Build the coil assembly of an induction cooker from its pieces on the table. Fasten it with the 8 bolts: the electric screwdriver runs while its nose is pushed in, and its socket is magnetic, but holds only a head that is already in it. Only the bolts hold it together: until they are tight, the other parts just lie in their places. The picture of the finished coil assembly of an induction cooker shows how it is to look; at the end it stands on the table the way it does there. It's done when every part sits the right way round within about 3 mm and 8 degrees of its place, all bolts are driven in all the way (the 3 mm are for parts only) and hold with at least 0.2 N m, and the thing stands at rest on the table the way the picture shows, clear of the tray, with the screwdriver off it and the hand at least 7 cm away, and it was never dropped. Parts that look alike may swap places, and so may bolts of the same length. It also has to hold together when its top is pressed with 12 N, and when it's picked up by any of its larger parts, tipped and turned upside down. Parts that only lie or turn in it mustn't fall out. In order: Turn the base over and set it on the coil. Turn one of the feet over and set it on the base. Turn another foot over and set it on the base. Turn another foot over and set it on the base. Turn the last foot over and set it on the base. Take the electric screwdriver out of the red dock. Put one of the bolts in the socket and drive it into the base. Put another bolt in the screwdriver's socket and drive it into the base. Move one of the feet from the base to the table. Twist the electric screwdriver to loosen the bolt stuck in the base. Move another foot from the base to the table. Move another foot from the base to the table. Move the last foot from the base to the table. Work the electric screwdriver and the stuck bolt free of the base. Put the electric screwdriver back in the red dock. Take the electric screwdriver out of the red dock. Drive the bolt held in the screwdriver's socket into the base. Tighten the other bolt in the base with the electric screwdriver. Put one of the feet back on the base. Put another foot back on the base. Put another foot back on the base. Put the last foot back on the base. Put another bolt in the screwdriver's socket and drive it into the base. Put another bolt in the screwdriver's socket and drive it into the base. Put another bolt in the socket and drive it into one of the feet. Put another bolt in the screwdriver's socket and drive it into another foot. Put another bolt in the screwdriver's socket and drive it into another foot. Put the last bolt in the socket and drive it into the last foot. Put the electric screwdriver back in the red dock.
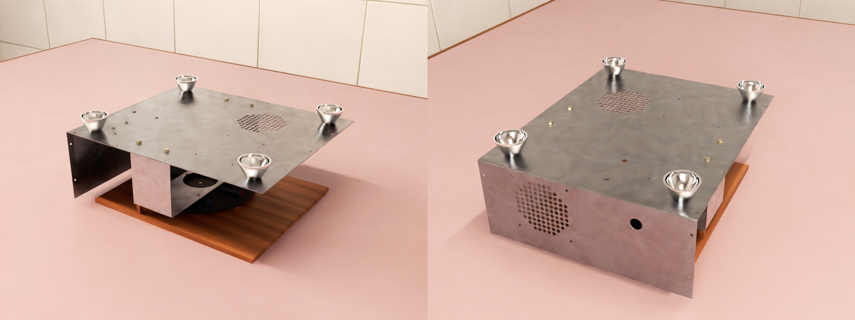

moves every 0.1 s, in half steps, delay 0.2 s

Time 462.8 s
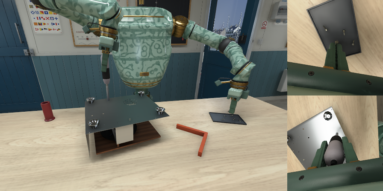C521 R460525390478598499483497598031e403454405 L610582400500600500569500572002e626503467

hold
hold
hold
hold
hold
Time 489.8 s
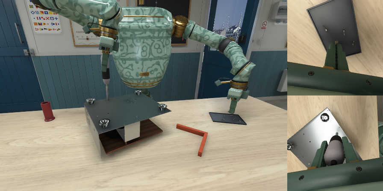C521 R460525390478597499483497598031e403454405 L610582400500600500569500572002e626503467

hold
hold
hold
hold
hold
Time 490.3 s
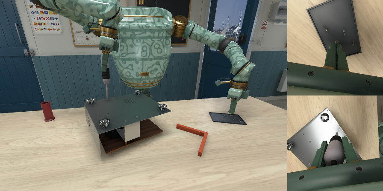C521 R460525390478597499483497598031e403454405 L610582400500600500569500572002e626503467

hold
hold
hold
hold
hold
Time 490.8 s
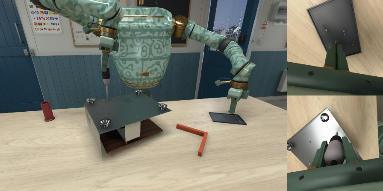C521 R460525390477597499483497598031e403454405 L610582400500600500569500572002e626503467

hold
hold
hold
hold
hold
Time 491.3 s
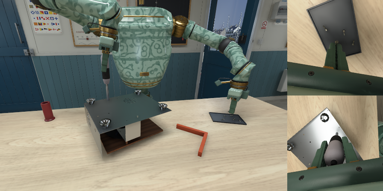C521 R460525390477597498483498598031e403454405 L610582400500600500569500572002e626503467

hold
hold
hold
hold
hold
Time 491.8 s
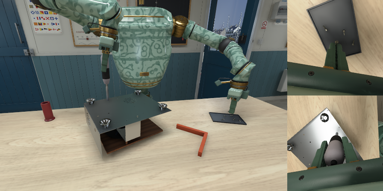C521 R460525390477597499483497598031e403454405 L610582400500600500569500572002e626503467

hold
hold
hold
hold
hold
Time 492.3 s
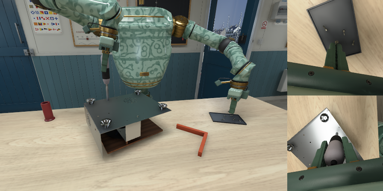C521 R460526390477597499483497598031e403454405 L610582400500600500569500572002e626503467

hold
hold
hold
hold
hold
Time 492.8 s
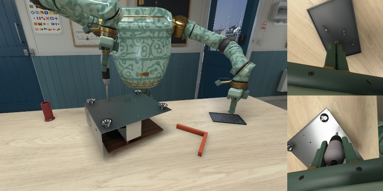C521 R460525390478597499483497598031e403454405 L610582400500600500569500572002e626503467

hold
hold
hold
hold
hold
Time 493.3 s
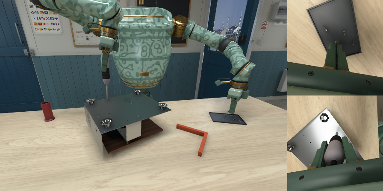C521 R460525390477597498483498598031e403454405 L610582400500600500569500572002e626503467

hold
hold
hold
hold
hold
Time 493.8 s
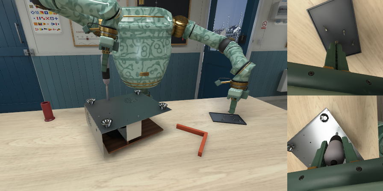C521 R460526390477597499483497598031e403454405 L610582400500600500569500572002e626503467

hold
hold
hold
hold
hold
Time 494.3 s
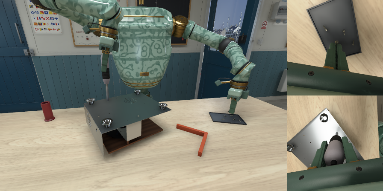C521 R460525390478597499483497598031e403454405 L610582400500600500569500572002e626503467

hold
hold
hold
hold
hold
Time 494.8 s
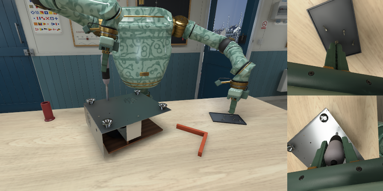C521 R460525390477597498483498598031e403454405 L610582400500600500569500572002e626503467

hold
hold
hold
hold
hold
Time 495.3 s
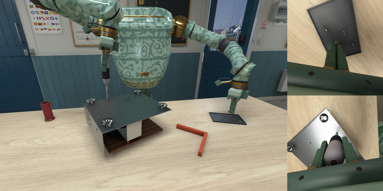C521 R460526390477597498483497598031e404454405 L610582400500600500569500572002e626503467

hold
hold
hold
hold
hold
